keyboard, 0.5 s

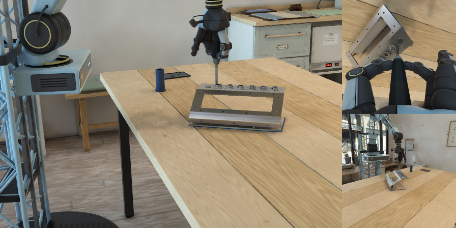R 151 363 1789, 4 100 7, -47 -4 88, 21, tips 0 -26 157, 30 106 171, 0 19 159, -30 94 176. Camera 579, -1 31 95, 100 3 0

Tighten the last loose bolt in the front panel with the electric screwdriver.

> f1 x15
